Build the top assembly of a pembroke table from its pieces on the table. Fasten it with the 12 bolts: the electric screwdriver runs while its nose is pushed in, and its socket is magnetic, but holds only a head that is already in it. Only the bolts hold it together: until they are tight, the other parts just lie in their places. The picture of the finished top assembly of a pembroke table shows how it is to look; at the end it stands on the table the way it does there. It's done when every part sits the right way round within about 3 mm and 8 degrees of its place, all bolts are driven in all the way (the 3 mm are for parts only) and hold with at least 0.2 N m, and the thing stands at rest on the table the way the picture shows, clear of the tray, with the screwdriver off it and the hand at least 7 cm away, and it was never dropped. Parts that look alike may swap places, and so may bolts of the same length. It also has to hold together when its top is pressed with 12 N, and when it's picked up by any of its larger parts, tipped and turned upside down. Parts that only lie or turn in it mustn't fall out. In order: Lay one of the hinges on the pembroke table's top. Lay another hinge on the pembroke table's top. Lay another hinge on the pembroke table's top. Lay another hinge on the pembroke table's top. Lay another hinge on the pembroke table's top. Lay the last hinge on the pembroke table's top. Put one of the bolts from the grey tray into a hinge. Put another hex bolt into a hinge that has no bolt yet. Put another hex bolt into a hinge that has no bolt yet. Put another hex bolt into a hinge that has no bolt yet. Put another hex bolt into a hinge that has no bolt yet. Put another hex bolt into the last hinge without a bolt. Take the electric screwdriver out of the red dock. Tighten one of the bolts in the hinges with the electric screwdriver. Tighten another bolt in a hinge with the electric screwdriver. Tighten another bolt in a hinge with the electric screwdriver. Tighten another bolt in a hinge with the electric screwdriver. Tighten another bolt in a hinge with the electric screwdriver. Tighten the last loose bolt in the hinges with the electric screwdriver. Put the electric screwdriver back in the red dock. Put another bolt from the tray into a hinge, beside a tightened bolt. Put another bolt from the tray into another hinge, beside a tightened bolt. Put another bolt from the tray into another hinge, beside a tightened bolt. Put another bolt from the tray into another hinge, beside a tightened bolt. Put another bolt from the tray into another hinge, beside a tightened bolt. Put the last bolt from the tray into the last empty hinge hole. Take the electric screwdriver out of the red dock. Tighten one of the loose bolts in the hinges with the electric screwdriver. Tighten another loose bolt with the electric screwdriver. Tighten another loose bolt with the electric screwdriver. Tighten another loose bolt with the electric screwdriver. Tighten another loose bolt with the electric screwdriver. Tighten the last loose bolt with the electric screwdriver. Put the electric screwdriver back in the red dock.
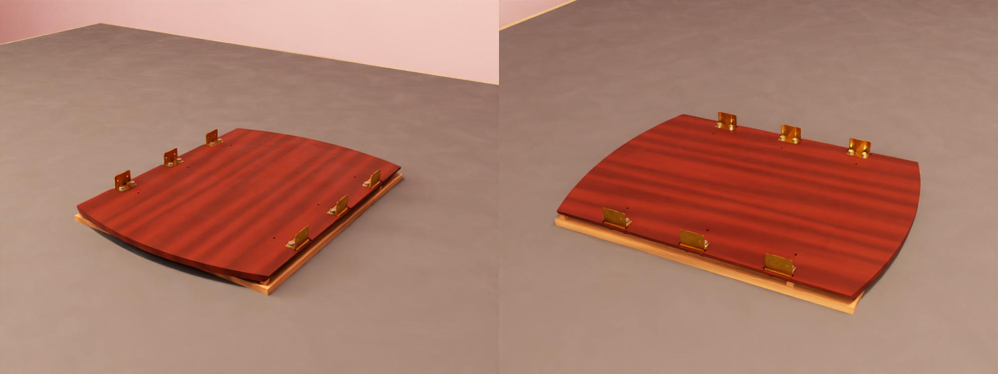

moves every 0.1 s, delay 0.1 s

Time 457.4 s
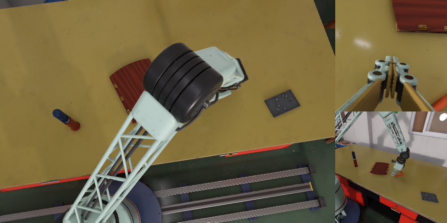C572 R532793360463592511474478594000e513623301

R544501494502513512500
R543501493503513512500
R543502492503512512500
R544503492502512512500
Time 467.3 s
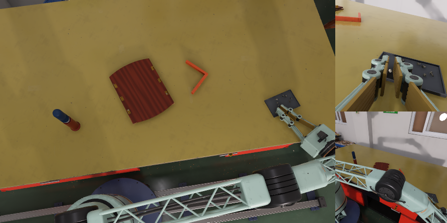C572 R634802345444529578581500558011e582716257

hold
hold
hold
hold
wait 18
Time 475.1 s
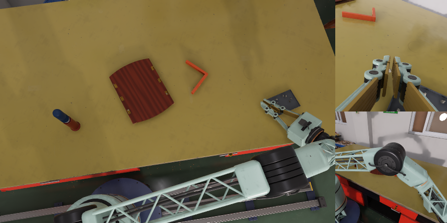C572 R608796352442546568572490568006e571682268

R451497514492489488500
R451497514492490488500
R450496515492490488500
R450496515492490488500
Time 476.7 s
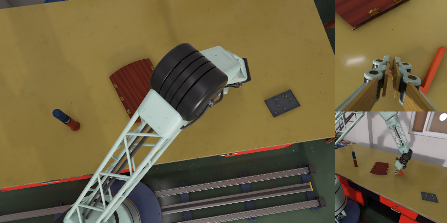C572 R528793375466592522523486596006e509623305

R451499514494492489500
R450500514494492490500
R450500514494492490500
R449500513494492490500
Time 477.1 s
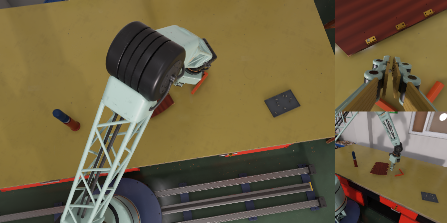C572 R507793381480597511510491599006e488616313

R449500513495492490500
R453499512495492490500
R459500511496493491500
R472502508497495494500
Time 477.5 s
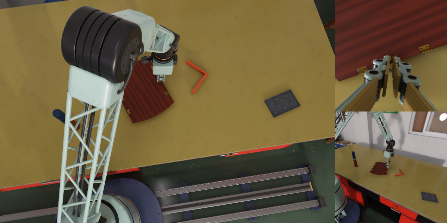C572 R487792387494600502498498600006e468612320

R484505505498497498500
R495510502499499500500
R502512501
R503510500
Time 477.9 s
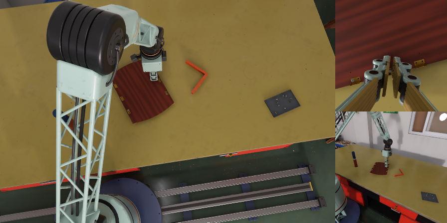C572 R481795389499600499494501600006e460614325

R502505499
hold
hold
hold
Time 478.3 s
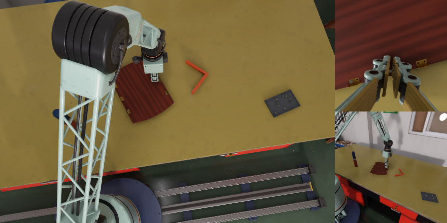C572 R482797388498600499494501600006e461615326

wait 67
R501500500
R503500500
R504501500
hold
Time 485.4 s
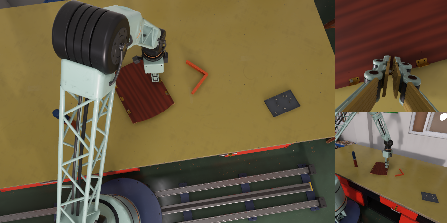C572 R483797388498600499494501600006e461615326

hold
hold
hold
hold
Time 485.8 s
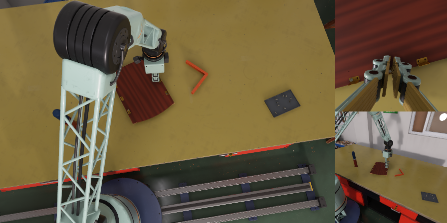C572 R483798388498600499494501600006e462615326

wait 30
R500501500
R500501500500500501500
R500502500
R500502500
R500503500
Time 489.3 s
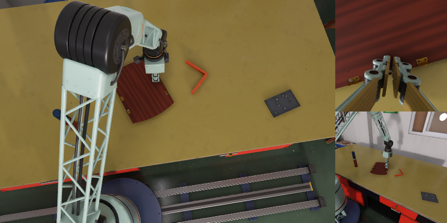C572 R483798388498600499494501600006e462616327

R500503500
R500503500
hold
hold
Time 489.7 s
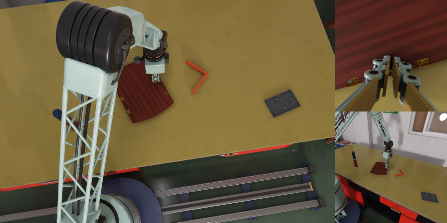C572 R483799389497600499494501600006e463616327

hold
hold
hold
hold
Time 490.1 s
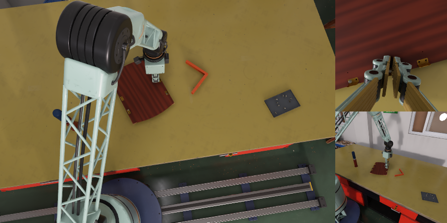C572 R483799388497600499494501600006e463616327

hold
hold
hold
hold
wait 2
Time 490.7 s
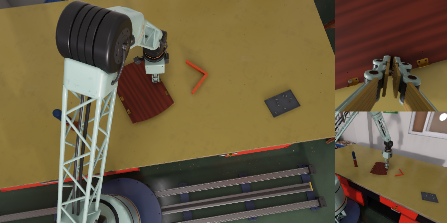C572 R483799388498600499494501600006e462616327

hold
hold
hold
hold
hold
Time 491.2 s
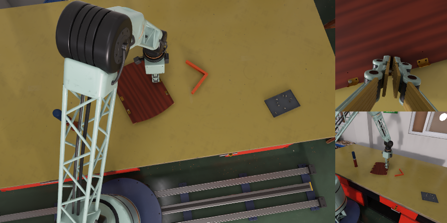C572 R483799388498600499494501600006e462616327

hold
hold
hold
hold
hold
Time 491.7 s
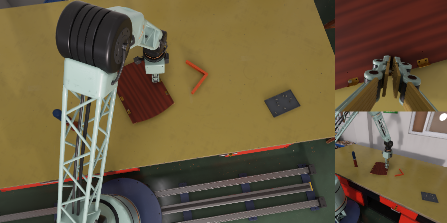C572 R483799388498600499494501600006e462616327

hold
hold
hold
hold
hold
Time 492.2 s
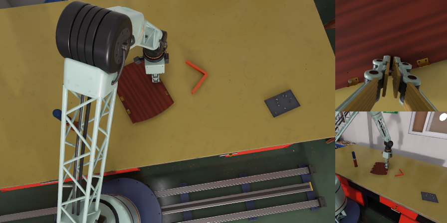C572 R483799388498600499494501600006e462616327

hold
hold
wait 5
R500501500500500500509
hold
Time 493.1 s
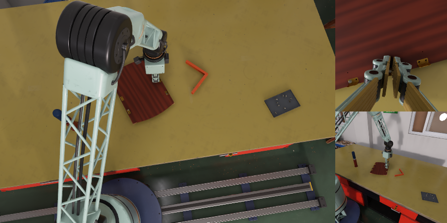C572 R483799388498600499494501600006e462616327

hold
hold
hold
hold
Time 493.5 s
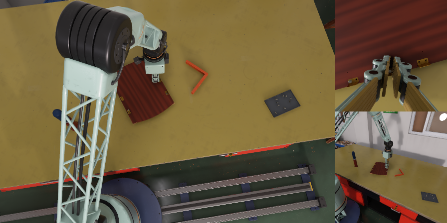C572 R483799388498600499494500600007e462616327

R500500500500500500514
R500500500500500500504
hold
hold
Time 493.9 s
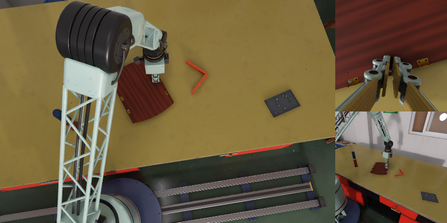C572 R483799388498600499494500600007e462616327

hold
hold
hold
R500501500
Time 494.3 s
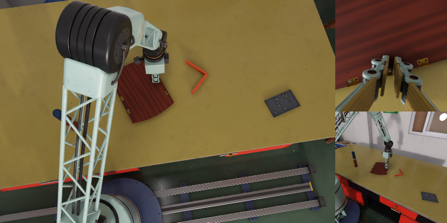C572 R483799388498600499494500600011e462616327

R500500500
R500499500
R500497500
R500495500
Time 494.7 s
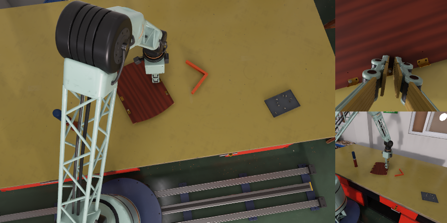C572 R483799388498600499494500600011e462616327

R500495500
hold
hold
hold
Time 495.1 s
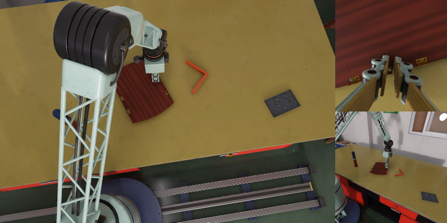C572 R483797388498600499494500600011e462615326

hold
hold
hold
hold
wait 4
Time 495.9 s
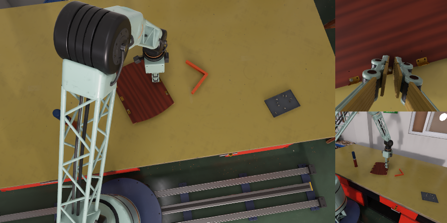C572 R483797388498600499494501600011e462615326

hold
hold
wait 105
R499498500
R497495500
